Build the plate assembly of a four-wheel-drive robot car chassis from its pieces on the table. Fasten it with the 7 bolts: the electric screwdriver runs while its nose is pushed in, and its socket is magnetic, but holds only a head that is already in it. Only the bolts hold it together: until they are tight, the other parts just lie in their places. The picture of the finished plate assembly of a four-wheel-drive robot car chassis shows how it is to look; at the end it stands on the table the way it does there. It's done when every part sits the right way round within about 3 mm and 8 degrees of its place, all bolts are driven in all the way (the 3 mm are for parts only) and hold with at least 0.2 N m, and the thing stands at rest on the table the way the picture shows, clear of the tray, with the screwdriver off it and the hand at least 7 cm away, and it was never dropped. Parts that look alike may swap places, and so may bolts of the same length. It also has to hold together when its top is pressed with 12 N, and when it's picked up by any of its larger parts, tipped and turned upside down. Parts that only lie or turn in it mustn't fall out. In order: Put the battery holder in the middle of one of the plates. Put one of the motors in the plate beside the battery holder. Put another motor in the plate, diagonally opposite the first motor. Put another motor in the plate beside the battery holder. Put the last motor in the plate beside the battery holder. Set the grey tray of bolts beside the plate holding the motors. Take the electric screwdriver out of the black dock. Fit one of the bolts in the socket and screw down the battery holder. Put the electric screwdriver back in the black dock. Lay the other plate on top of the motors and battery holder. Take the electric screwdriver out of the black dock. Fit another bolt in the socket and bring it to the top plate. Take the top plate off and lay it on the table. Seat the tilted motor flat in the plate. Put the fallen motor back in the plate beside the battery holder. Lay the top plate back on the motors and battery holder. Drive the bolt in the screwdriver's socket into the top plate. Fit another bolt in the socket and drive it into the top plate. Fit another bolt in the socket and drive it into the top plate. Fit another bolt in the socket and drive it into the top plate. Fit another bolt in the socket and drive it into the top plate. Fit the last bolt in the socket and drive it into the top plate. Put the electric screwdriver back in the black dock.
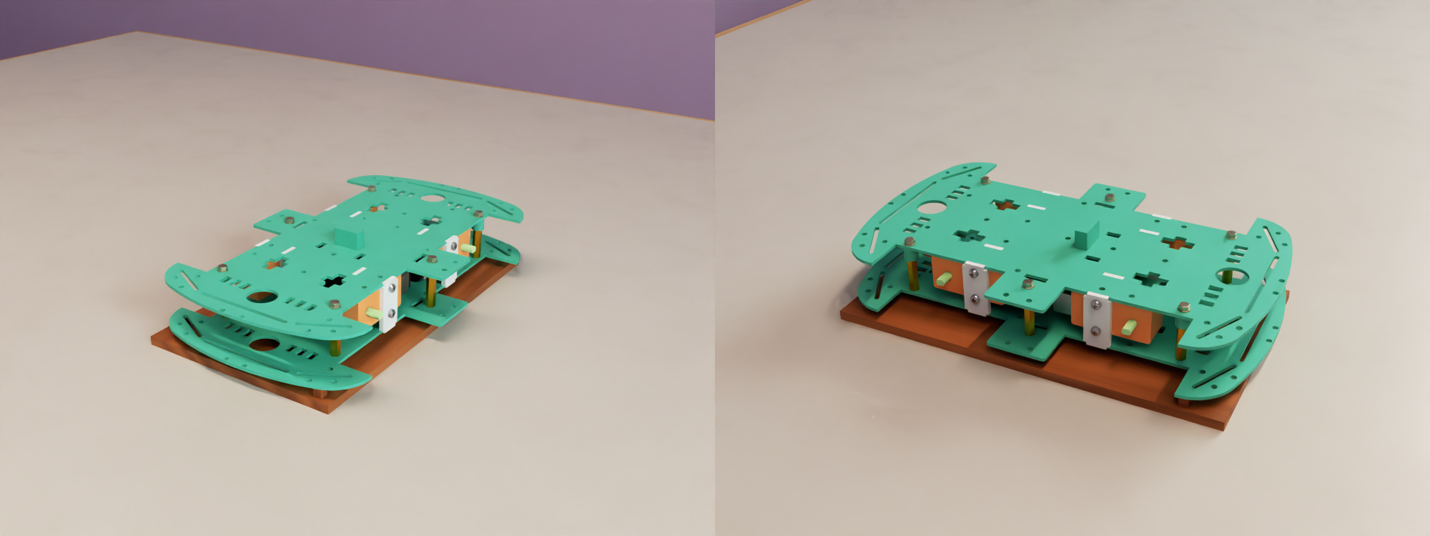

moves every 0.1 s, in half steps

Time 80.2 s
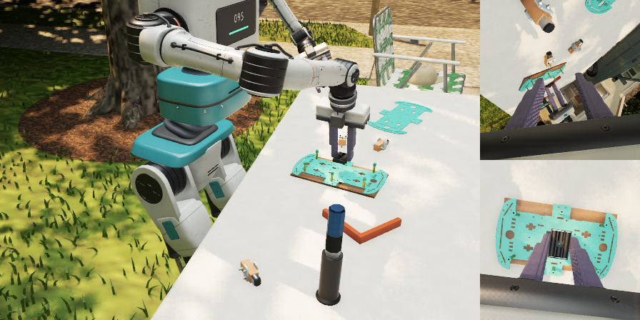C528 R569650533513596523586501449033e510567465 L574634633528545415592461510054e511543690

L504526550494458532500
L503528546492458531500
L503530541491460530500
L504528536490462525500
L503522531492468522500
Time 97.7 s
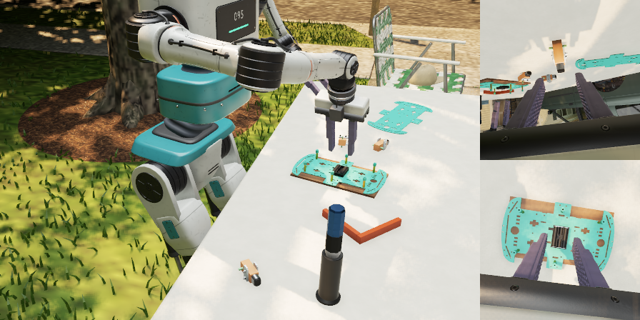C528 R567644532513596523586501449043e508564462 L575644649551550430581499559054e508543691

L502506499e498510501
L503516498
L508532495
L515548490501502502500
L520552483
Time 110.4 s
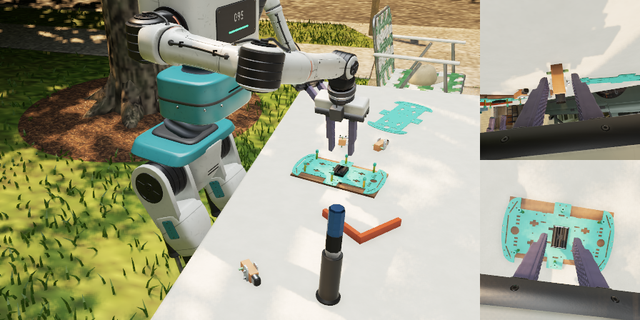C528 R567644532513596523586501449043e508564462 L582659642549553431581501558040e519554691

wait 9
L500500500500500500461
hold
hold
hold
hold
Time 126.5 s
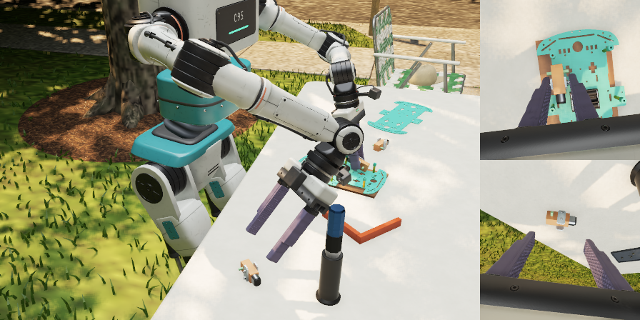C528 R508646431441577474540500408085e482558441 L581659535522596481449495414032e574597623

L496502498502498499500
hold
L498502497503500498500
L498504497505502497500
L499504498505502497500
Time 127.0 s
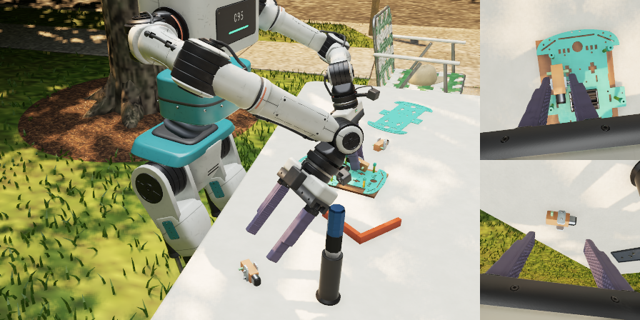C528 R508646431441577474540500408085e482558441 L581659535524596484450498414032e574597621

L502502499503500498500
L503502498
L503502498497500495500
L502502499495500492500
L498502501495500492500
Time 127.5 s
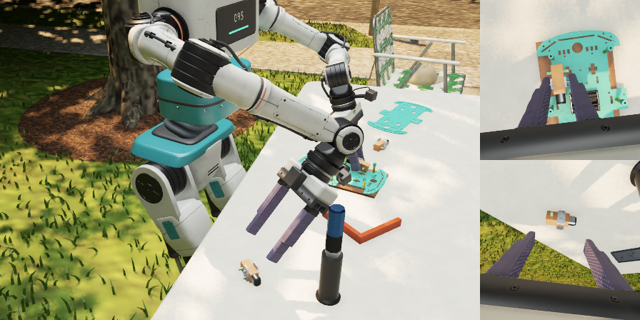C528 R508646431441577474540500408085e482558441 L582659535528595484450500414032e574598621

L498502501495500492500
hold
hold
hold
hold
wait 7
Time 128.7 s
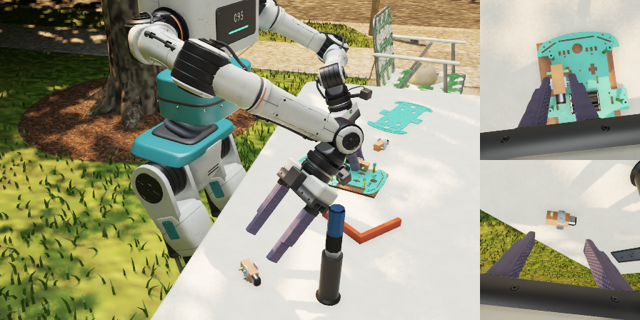C528 R508646431441577474540500408085e482558441 L582659535532593481450500414032e573598622

L498504501500500500515
L498504501500500500510
L498504501501500502500
hold
L499496498
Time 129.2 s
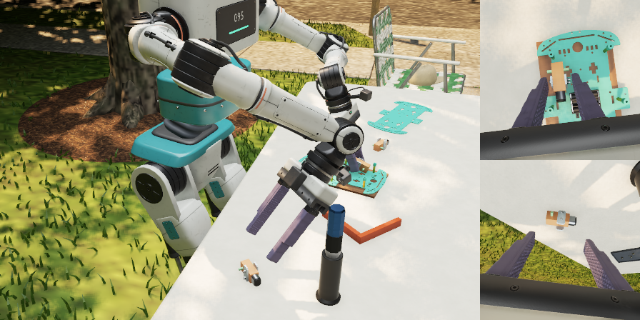C528 R508646431441577474540500408085e482558441 L581660535532593481450500414042e573598622

L499492498
L499488498
L497482499
L495474503
L493464504
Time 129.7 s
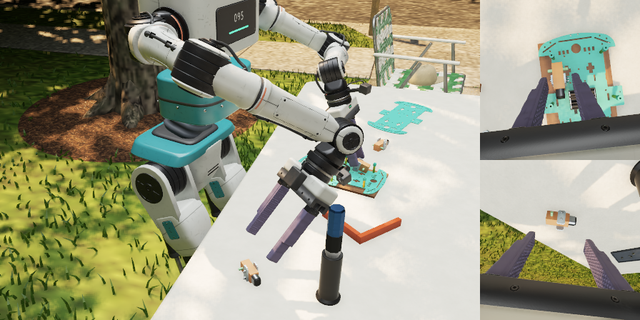C528 R508646431441577474540500408085e482558441 L580654536532593481450500414042e574597622

L492456503
L495452503
L496460505
L497472502
L498486501
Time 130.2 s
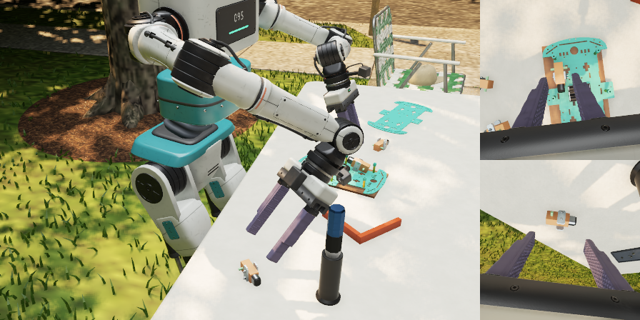C528 R508646431441577474540500408085e482558441 L579644536532593481450500414042e576593621

hold
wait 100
L500500500500500500513
L500502500501500502500
L500506500503500505500
L502510499505502508500
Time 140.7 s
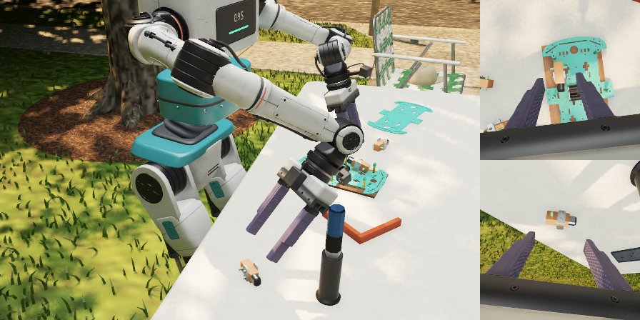C528 R508646431441577474540500408085e482558441 L579644536530594482450500414055e576593620

L503512501505502508500
L502514499505500508500
L500514500504500507500
L500508500503500505500
hold
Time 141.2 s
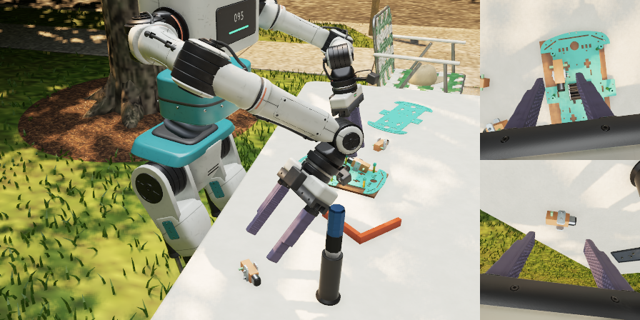C528 R508646431441577474540500408085e482558441 L579648536523596487449500414055e576593619

hold
hold
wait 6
L500502500
L502508499
L504518500499502498500
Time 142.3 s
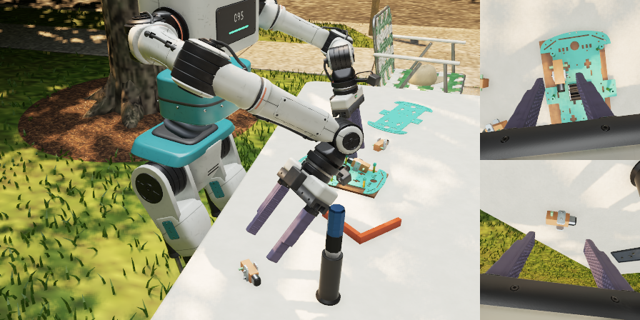C528 R508646431441577474540500408085e482558441 L580649536523596487449500414055e576594619

L506528498
L508536497
L507534496
L507528496
L505520497
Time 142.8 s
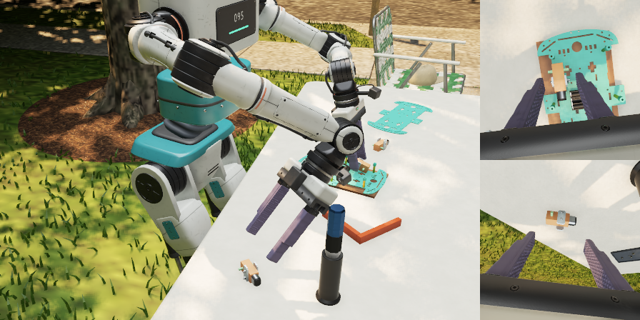C528 R508646431441577474540500408085e482558441 L581657535524596486448501415055e575597619

L503514498
L502510499
L502506499
hold
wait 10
L500502500500500500460
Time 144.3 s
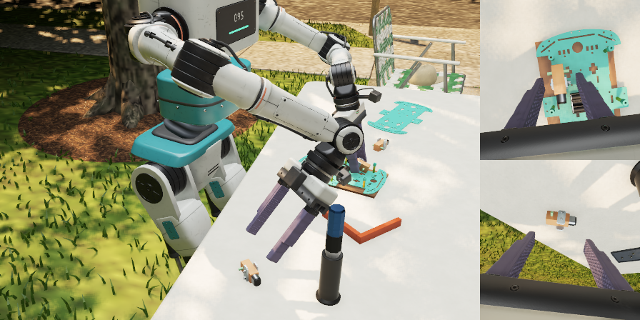C528 R508646431441577474540500408085e482558441 L582659535524596486448500415055e574597619

L500502500500500500460
L498500501500500500460
L500500500500500500460
L501500502500500500468
hold
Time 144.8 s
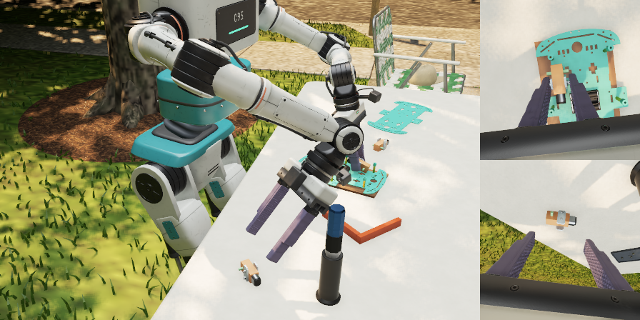C528 R508646431441577474540500408085e482558441 L582659535524596486448500415032e574598619

hold
hold
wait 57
L501496502494500494500
L499490503489498490500
R500500500 L499488503485498488500
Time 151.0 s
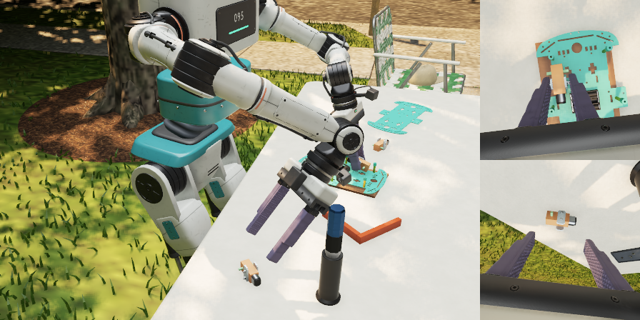C528 R508646431441577474540500408085e482558441 L582658535527594482449498414032e574598622

L498490501485498488500e498498530
L498498501490498492500
L500506500
L500510500
L500510500
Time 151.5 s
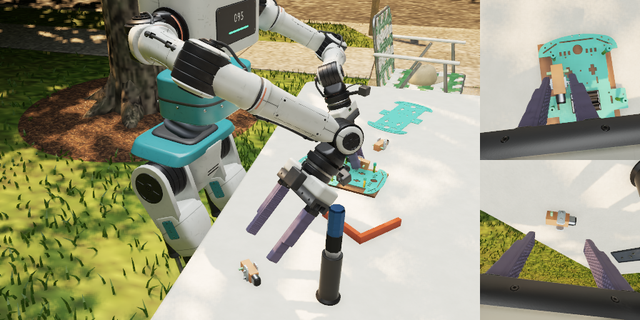C528 R508646431441577474540500408085e482558441 L582658536533591475450495414032e573598626

L500506500
L500504500
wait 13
L499502503
L498502501
hold
L498502497
hold
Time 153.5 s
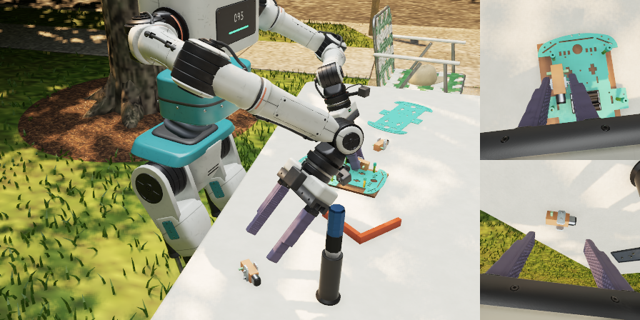C528 R508646431441577474540500408085e482558441 L582659536534591476450495414032e573599626

L497502495502500499500
L498502497503500498500
L500504496504502500500
L501504497506502498500
L502504496503500498500
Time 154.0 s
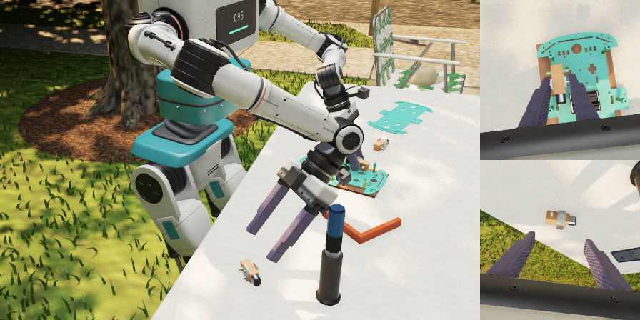C528 R508646431441577474540500408085e482558441 L582659535535591479449500414032e573599623

hold
L503504498498500497500
L502504499495500492500
L500504500494500490500
L499504498495500492500
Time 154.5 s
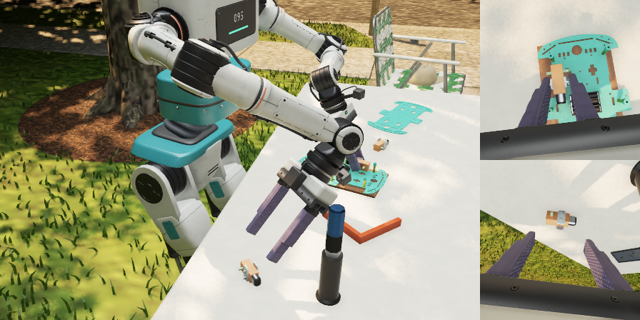C528 R508646431441577474540500408085e482558441 L582659535541588477449501414032e572600624

L499504498497500495500
hold
hold
hold
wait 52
L500504500498500501514
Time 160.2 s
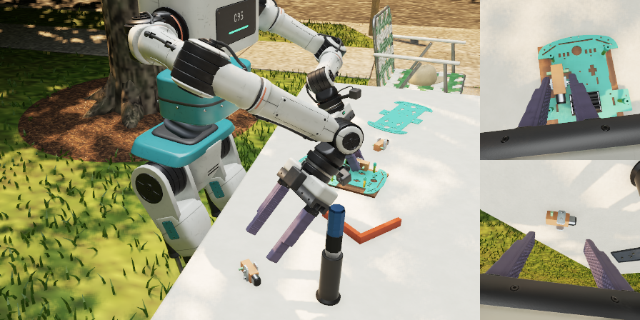C528 R508646431441577474540500408085e482558441 L582659535543587476449501414032e572600624

L500504500498500501509
hold
L499504498501500502500
hold
L500496500
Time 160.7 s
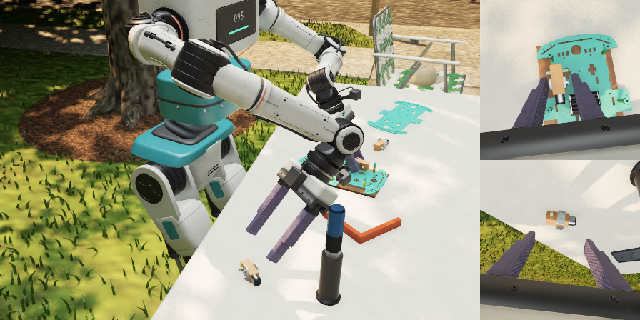C528 R508646431441577474540500408085e482558441 L582660535542587476449501414041e572600624

L499490503
L497482502
L495470503
L493456504
L491444504
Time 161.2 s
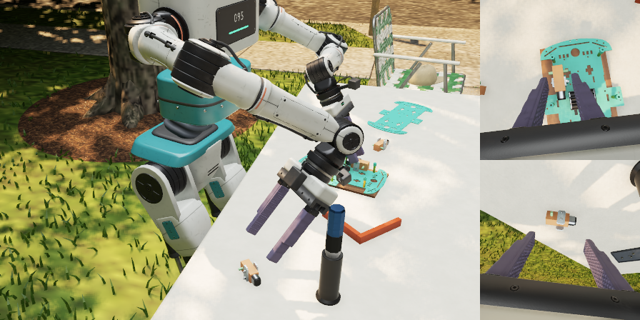C528 R508646431441577474540500408085e482558441 L580651536542587476449500414041e573598624

L491448504
L495464503
L497482502
L500492500
hold
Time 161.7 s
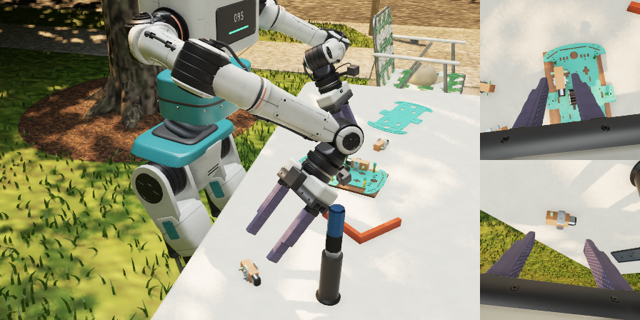C528 R508646431441577474540500408085e482558441 L579644536542587476449501414041e575596623

hold
hold
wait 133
R497508499
R496518500500498500500
R492532498
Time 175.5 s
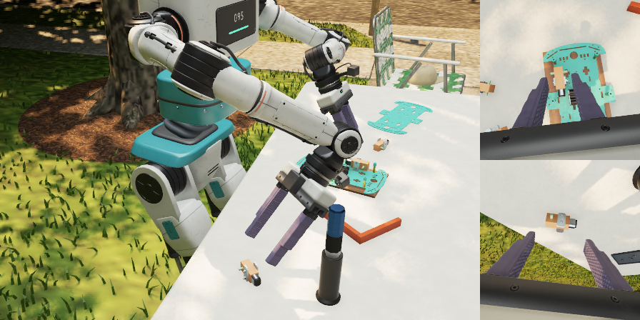C528 R507649431441577474541500409085e482559441 L579644536542587476449501414041e575596623

R488544496501496502500
R485548491
R481540489
R482530490499500498500
R484520494
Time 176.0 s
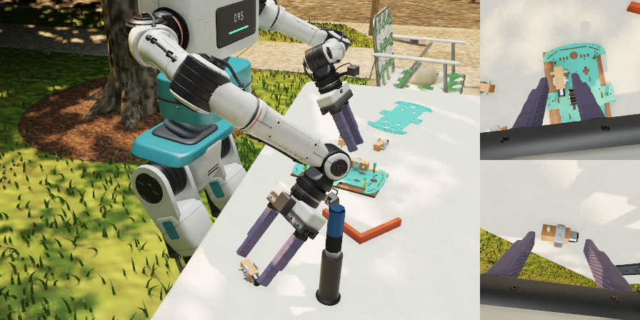C528 R503659429441576473542500409085e481564440 L579644536542587476449501414041e575596623

R489514498
R494510499
hold
R499500498
hold
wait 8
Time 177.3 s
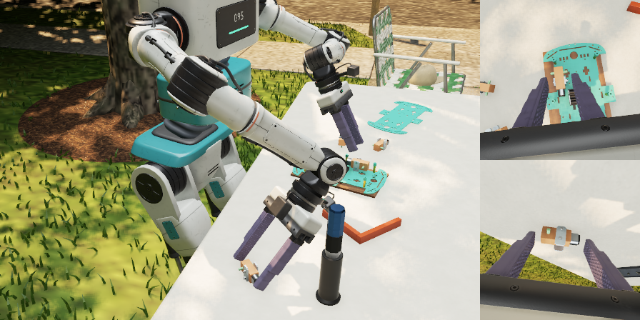C528 R501661429441576473542500409085e480565440 L579644536542587476449501414041e575596623

hold
R500500500500500500460
R500500500500500500460
R500500500500500500460
R500500500500500500460
R500500500500500500490
R500500500500500500490
R500500500500500500490
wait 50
L500498500500500500510
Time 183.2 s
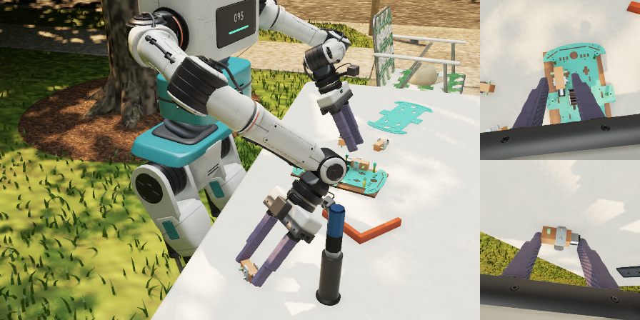C528 R501661429441576473542500409061e480565440 L579644536542587476449501414041e575596623

R500494500 L498490501497500502500
R501486502 L496478500492500505500
R502470506504500500500 L491462497484500513500
R503456512511500498500e486470493 L485446495479500519500
R511446524525498494500 L480432494474500526500
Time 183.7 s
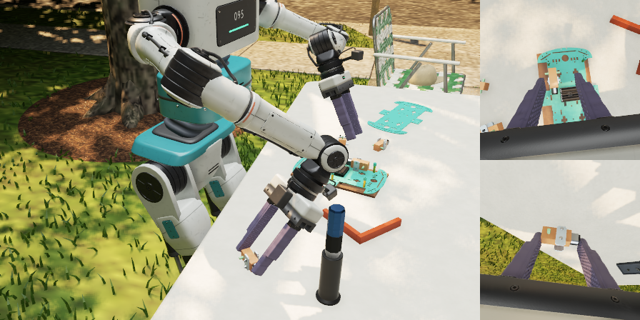C528 R502653431443579478543505410061e478561439 L576633536532587464450483415051e575592629

R518438536538498492500 L476424492468500532500
R524438551546498490500 L472422490463502535500
R531438563551498486500 L467424490463502538500
R534444571551496484500 L460432490466502543500
R536450574550496482500 L456438490465504546500
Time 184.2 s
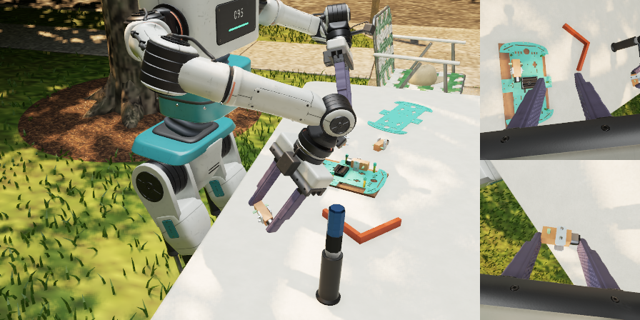C528 R510637447454588514549538422061e470555436 L567613533501576435464440429051e571587646

R539456575548496479500 L459448491465506549500
R540460574547498477500 L461458492468506549500
R543464577546498475500 L463470491472506549500
R544468579544498472500 L468482487474508545500
R544468579543498470500e486512497 L473494480479508535500
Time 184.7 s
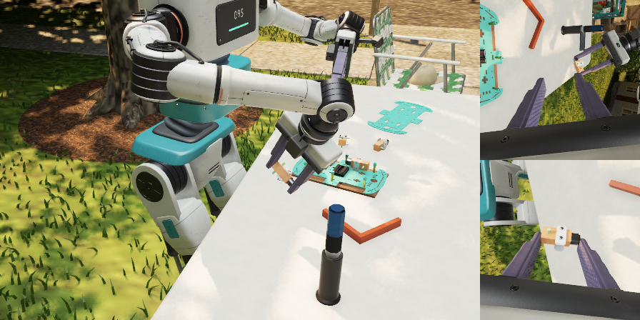C528 R522626469474582551563554444061e465558434 L557604530468548418494413451051e564591656

R545470581542498469500 L473506470487504525500
R545472581542500466500 L476516459494502513500
R545476581543502463500 L477520453498502504500
R546480580541504460500 L478520455
R547484577538504456500 L482520461
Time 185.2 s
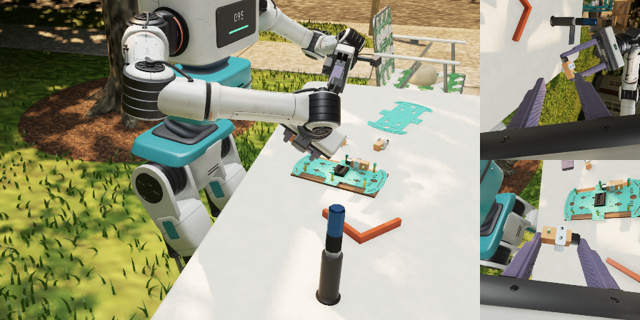C528 R533620489498564577579548463061e460565433 L551608519462542417501411455051e564600647

R545488571539506453500e478542500 L488514474
R541492564537508455500 L493508485e505502490
R534496552532510458500 L496504493
R527498538527510464500
R518500524519508474500
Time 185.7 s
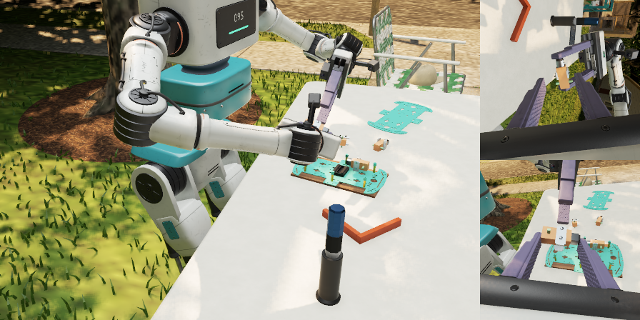C528 R544617505525529592592522468061e455577434 L549611515463542417501411455051e565602643

R510500515511506484500
R504500507505502492500
L500500500
hold
hold
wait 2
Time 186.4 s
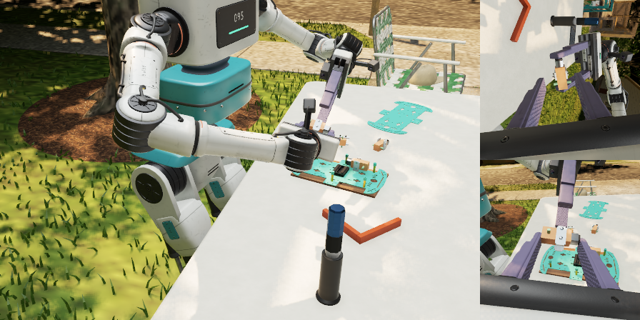C528 R545617506528525593593518467061e454580435 L549611515463542417501411455051e565602643

R500500500502500499500
hold
hold
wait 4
L499502498
L497504492
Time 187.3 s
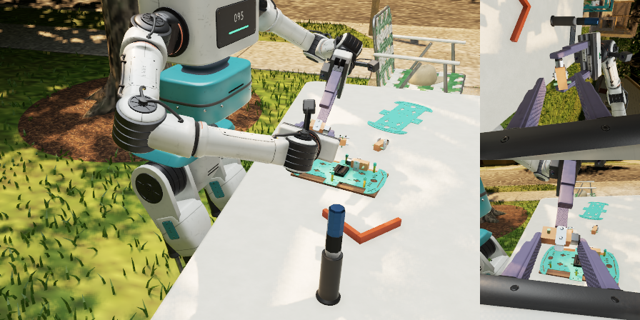C528 R545617506528524593593518468061e454580435 L549611515463542417501411455051e565602643

L494508487
L490512480
L487514475
L486514471
L487512473
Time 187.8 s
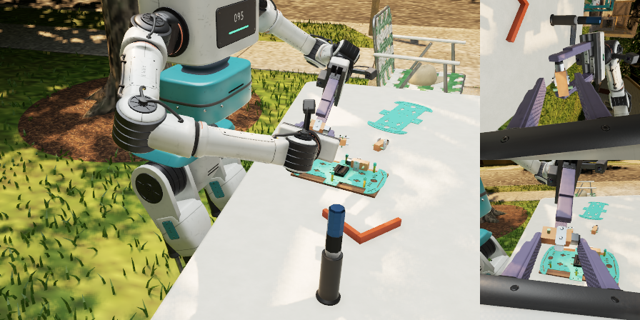C528 R545617506528524593593518468061e454580435 L546614508463542417501411455051e566605638

L490510480502500499500
L493506485
L494506487
L495504489
L497502492
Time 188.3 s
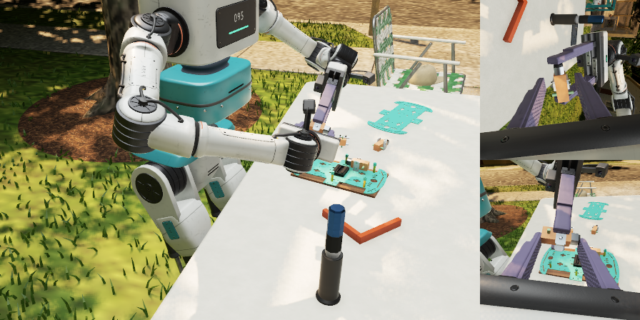C528 R545617506528524593593518468061e454580435 L544616505463543418500411454051e566606633

L500502496
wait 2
L500500500500500500460
L500500500500500500460
L500500500500500500460
hold
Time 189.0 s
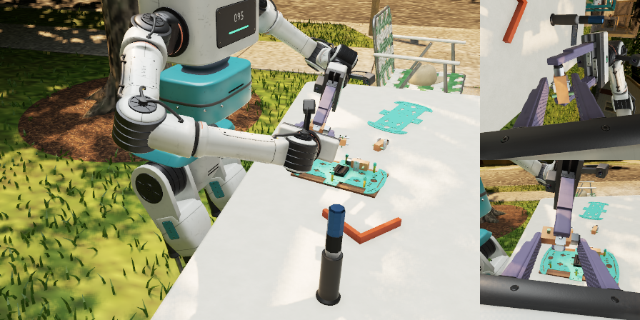C528 R545617506528524593593518468061e454580435 L544616504463543418500411454032e566607633

L500500500500500500460
R500500500
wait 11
R500500500500500500515
hold
hold
hold
hold
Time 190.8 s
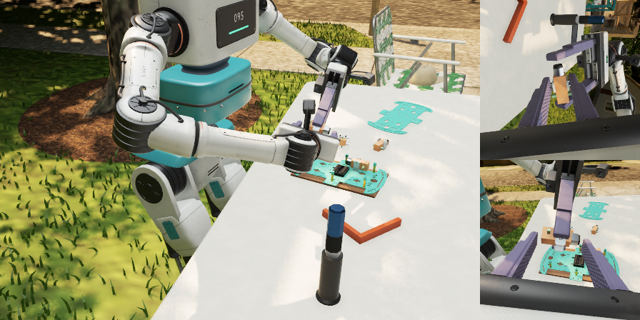C528 R545617507528524593593518468076e454580435 L544616504463543418500411454032e566607633

L500498500
R499500498
R497498495
R496496491
R493494481
R491492470
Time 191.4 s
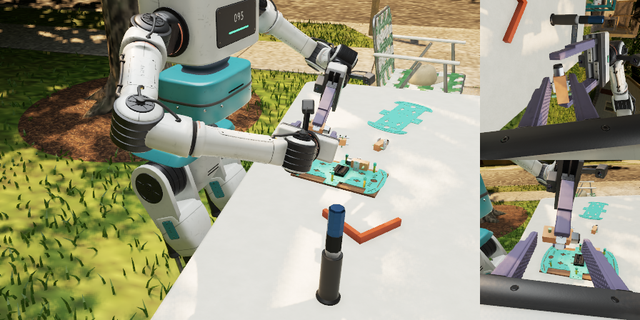C528 R544616504528524593593518468076e453580435 L544616504463543418500411454032e566607633

R488488463
R485486455
R485488448
R486488449
R488490463
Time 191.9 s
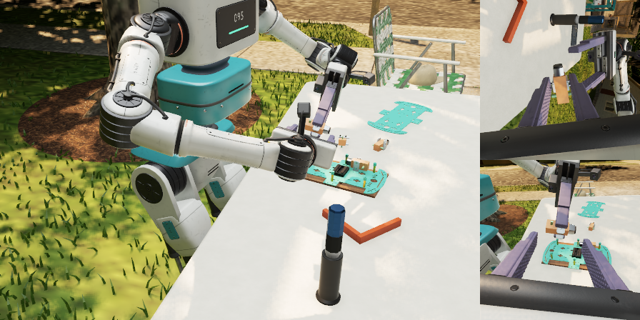C528 R540613493528524593593518467076e449577434 L544616504463543418500411454032e566607633

R490494478
R495498489
hold
hold
hold
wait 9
